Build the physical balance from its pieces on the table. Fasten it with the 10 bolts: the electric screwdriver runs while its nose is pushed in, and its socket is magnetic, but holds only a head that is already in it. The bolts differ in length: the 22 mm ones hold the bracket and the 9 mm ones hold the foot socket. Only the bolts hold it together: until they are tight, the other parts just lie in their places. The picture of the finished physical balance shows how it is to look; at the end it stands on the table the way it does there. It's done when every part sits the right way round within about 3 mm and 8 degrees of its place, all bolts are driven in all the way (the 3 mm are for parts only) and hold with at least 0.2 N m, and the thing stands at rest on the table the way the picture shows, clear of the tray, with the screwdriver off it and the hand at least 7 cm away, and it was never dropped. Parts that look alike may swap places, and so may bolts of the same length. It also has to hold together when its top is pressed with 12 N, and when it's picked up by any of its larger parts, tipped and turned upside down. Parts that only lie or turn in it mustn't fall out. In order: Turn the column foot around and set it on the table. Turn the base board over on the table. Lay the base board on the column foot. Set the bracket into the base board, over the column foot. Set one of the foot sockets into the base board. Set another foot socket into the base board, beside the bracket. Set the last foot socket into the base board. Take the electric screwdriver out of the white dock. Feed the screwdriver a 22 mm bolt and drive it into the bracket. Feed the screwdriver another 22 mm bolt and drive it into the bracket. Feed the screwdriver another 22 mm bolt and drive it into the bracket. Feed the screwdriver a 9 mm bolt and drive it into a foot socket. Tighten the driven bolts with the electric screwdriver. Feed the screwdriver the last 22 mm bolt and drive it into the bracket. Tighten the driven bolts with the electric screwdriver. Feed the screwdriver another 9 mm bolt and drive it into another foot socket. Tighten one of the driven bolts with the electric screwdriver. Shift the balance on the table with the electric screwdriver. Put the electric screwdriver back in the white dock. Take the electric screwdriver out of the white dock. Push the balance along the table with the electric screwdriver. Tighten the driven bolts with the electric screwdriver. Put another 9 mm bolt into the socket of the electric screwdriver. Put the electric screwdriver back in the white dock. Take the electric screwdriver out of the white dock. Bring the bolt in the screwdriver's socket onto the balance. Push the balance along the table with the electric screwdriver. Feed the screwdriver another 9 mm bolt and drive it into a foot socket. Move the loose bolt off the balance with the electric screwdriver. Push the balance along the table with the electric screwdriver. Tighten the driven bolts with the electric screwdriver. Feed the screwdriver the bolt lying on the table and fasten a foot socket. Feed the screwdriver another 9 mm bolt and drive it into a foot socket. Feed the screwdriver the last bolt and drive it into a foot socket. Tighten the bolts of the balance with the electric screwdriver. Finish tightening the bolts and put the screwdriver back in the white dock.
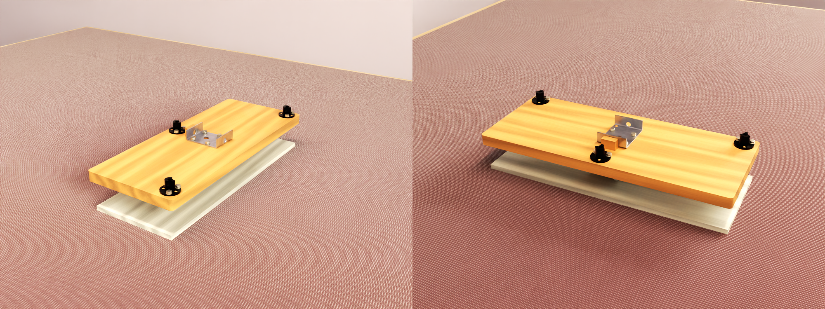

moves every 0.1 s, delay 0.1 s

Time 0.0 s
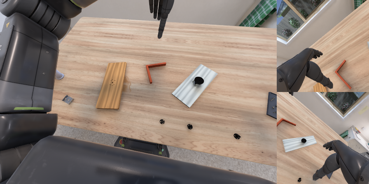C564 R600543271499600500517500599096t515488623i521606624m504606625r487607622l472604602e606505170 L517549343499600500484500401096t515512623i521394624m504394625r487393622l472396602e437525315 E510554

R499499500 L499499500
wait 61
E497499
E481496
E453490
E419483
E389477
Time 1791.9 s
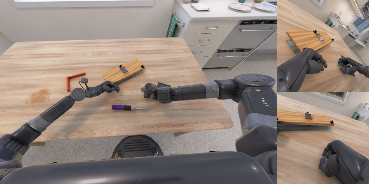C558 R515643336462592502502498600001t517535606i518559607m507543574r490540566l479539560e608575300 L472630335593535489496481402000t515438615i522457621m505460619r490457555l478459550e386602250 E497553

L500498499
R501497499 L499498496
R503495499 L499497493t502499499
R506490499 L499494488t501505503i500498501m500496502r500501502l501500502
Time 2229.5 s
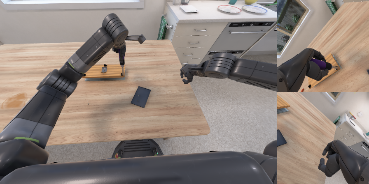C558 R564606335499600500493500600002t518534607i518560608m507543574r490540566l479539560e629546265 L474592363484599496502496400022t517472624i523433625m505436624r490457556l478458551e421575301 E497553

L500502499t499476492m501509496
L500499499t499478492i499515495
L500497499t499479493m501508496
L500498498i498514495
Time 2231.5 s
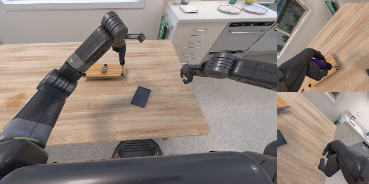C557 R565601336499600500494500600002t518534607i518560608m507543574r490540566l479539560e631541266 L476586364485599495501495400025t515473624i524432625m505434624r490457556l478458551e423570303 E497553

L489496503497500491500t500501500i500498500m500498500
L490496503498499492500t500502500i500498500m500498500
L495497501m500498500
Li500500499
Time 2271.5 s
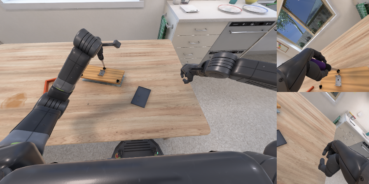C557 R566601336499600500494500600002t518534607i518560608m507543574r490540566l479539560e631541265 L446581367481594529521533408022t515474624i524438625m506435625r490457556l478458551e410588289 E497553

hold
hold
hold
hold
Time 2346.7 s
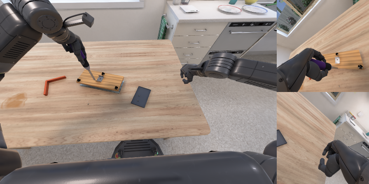C557 R566601336499600500494500600002t518534607i518560608m507543574r490540566l479539560e631541266 L435568340495599490529492405023t515473623i523434625m506434625r490457556l478458551e383549282 E497553

hold
L500498498
hold
B498506502
B495517507
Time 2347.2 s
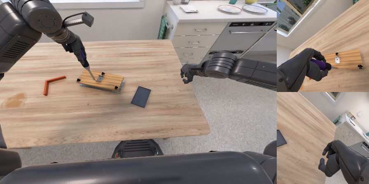C557 R566601336499600500494500600002t518534607i518560608m507543574r490540566l479539560e631541266 L435568340495599490529492405023t515473623i523434625m506434625r490457556l478458551e383549282 E497553

B492530512
B488542517
B485551521
Lt501480494 B483557523
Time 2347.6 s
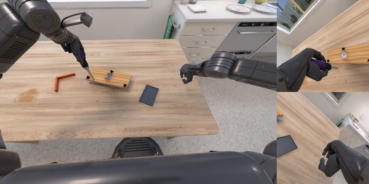C558 R563605336499600500493500600002t518534607i518560608m507543574r490540566l479539560e632544266 L433571338495599490530491405023t515473623i523434625m506434625r490457556l478458551e384552281 E497553

B483560524
B483560524
B484555522
B485548520
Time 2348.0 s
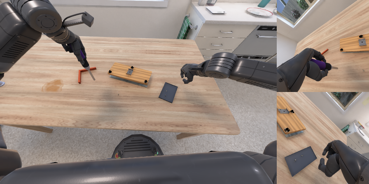C558 R562605338499600500493500600002t518534607i518560608m507543574r490540566l479539560e632545268 L431572340496599490530492405023t515473624i523435625m506434625r490457556l478458551e384553284 E497553

B488539516
Lm501510496 B492529511
B496516506
Lm500510496
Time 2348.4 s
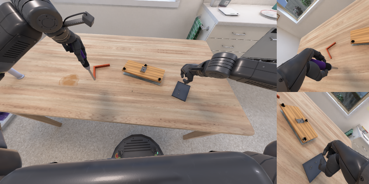C558 R566604339500600500494500600002t518534607i518560608m507543574r490540566l479539560e633544269 L436571342496599490529492405023t515473624i523435625m506434625r490457556l478458551e385552286 E497553

hold
hold
hold
hold
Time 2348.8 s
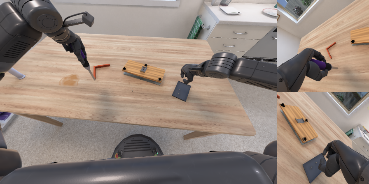C558 R566604339499600499495500600002t518534607i518560608m507543574r490540566l479539560e631544268 L436571343495599490529492405023t515473624i523435625m506434625r490457556l478458551e383552285 E497553

hold
hold
hold
hold
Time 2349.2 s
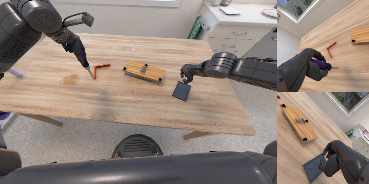C558 R567604339499600500494500600002t518534607i518560608m507543574r490540566l479539560e632544268 L436571343495599490529492405023t515473624i523435625m506434625r490457556l478458551e384552285 E497553

hold
hold
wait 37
R497500499500498500500
R493502499499496500500
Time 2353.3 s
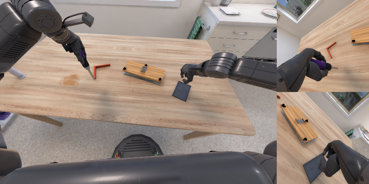C558 R566604339499600500494500600002t518534607i518560608m507543574r490540566l479539560e632544268 L436571343495599490529492405023t515473624i523435625m506434625r490457556l478458551e384552285 E497553

R485505500498491501500
R476507500498487502500
R466510502497481502500
R458514502496477502500
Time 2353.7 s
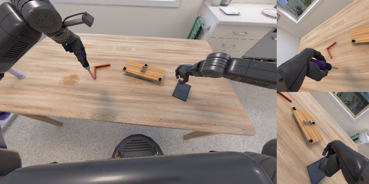C558 R559607339498600497480503598002t518534607i518560608m507543574r490540566l479539560e630543272 L436571343495599490529492405023t515473624i523435625m506434625r490457556l478458551e384552285 E497553

R453516503495473502500e478497535
R451517503494472503500i500499500
R450516504495471504500
R449518503495471504500
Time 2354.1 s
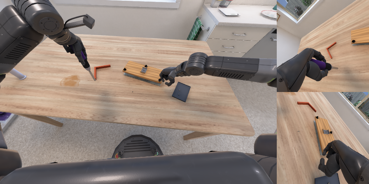C557 R538615339498599488445509583002t518534607i519560608m507543574r490540566l479539560e619544284 L434572340495599490529492405023t515473624i523435625m506434625r490457556l478458551e382553282 E497553

R450516503495472505500e465509536
R450517502495472506500
R451518503495472507500
R451518504495472507500
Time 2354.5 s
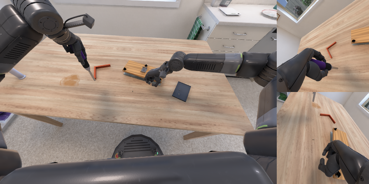C558 R520622342497598479417509555002t518534607i519559608m507543574r490540566l479539560e608547300 L436572343495599490529491405023t515473624i523435625m506434625r490457556l478458551e384552285 E497553

R451518503496472508500
R453516502496473508500
R459514501496477507500e452529517
R466511502497481505500
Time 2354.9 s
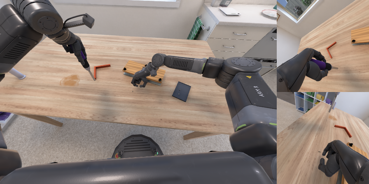C558 R500629343497596471402502519002t518534607i519559608m507543574r490540566l479539560e590562310 L436571343495599490529492405023t515473624i523435625m506434625r490457556l478458551e384552285 E497553

R477507501498487504500
R486504500499491503500
R494502499
R499500499
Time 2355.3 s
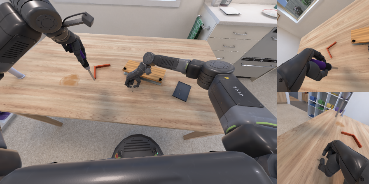C558 R492631343497595468400498502002t518534607i519559608m507543574r490540566l479539560e576568313 L436571342495599490529492405023t515473624i523435625m506434625r490457556l478458551e384552285 E497553

hold
hold
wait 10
R501501499
R502504498
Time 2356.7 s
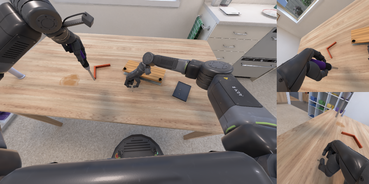C558 R491631344497595468400498502002t518534607i519559608m507543574r490540566l479539560e575568314 L436571342495599490529492405023t515473624i523435625m506434625r490457556l478458551e384552285 E497553

R502509497
R503513497501501500500
R503514497
R503513497
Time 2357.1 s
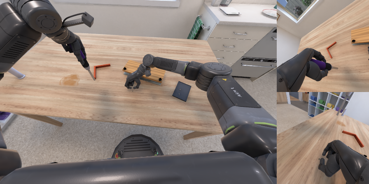C558 R492636343497595469400498503002t518534607i519559608m507543574r490540566l479539560e575571313 L436571342495599490529492405023t515473624i523435625m506434625r490457556l478458551e384552285 E497553

R502509498
R501504499
R500501499
hold
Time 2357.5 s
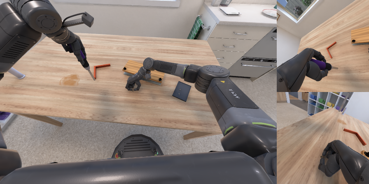C558 R492639343497595469400498503002t518534607i519559608m507543574r490540566l479539560e575573312 L436571342495599490529492405023t515473624i523435625m506434625r490457556l478458551e384552285 E497553

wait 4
R501499499
R501500499
hold
R501501499
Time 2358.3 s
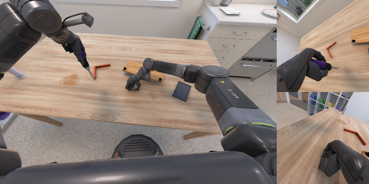C558 R492640342497595469400498503002t518534607i519559608m507543574r490540566l479539560e575573312 L436571342495599490529492405023t515473624i523435625m506434625r490457556l478458551e384552285 E497553

hold
R501501499
R501501499
hold
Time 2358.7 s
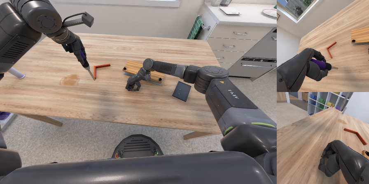C558 R492641342497595469400498503002t518534607i519559608m507543574r490540566l479539560e575573312 L436571342495599490529492405023t515473624i523435625m506434625r490457556l478458551e384552285 E497553

R501500499
Lt502479493
R501499499
hold
Rt500501500
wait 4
Rt499500500
R500500499
R500501499t499503500i500496500
Rt500504500i500495500
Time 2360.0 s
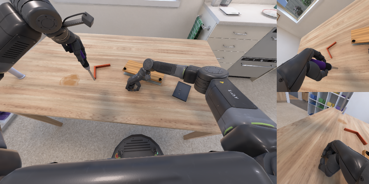C558 R492641342497595469400498503001t518535606i518558608m507543574r490540566l479539560e575574312 L436571342495599490529492405023t515473624i523435625m506434625r490457556l478458551e384552285 E497553

Ri500495500
Ri501495500
R500501498
Rt500497500i500499500
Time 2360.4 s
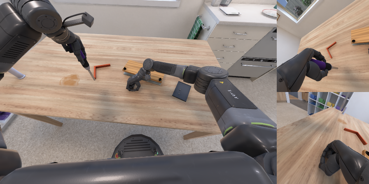C558 R492641343497595469400498503000t518538606i519553608m507543574r490540566l479539560e575574312 L436571342495599490529492405023t515473624i523435625m506434625r490457556l478458551e384552285 E497553

Rt500501499i500497498m500500499r500500499l500500499
Rt500502499m500500497r500500497l500500497
hold
Rm500500497r500500497l501500497
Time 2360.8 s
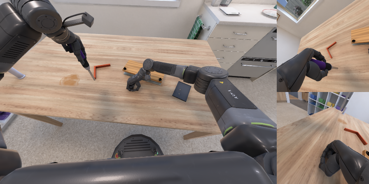C558 R492641342497595469400498503000t518538605i519551607m507543572r490540564l479539558e575574312 L436571342495599490529491405023t515473624i523435625m506434625r490457556l478458551e384552285 E497553

Rm500500497r500500497
Rm500500497l500501498
R501499499m500500497r500501498
R501496499m500501498l500501499
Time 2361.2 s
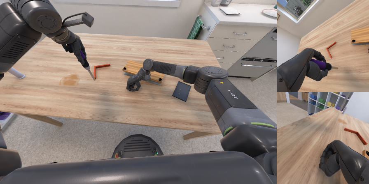C558 R492641342497595469400498503000t518538605i519551607m507543568r490540561l479540555e575574312 L436571342495599490529492405023t515473624i523435625m506434625r490457556l478458551e384552285 E497553

R501493499r500501499l500501499
R501489499i500497499r499501499
R501489499
R501490499t500503499
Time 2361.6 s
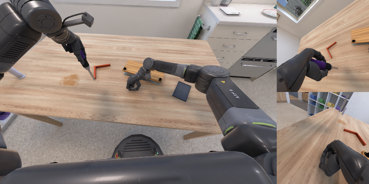C558 R492638342497595469400498503000t518538606i519551608m507544566r490541559l479541554e576572312 L436571342495599490529492405023t515473624i523435625m506434625r490457556l478458551e384552285 E497553

R500492499
hold
R501497499
hold
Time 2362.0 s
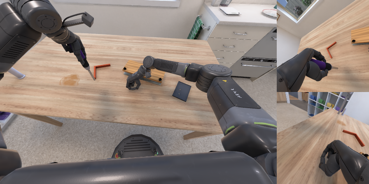C558 R492636342497595469400498503000t518538606i519551608m507544566r490542559l478541554e576571313 L436571342495599490529492405023t515473624i523435625m506434625r490457556l478458551e384552285 E497553

Ri501497498
hold
hold
hold
hold
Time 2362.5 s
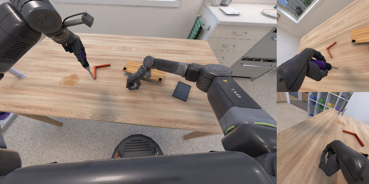C558 R492636342497595469400498503000t518538606i520551608m507544566r490542559l478541554e576571313 L436571342495599490529492405023t515473624i523435625m506434625r490457556l478458551e384552285 E497553

Lt501480493
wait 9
Rt501503499
hold
hold
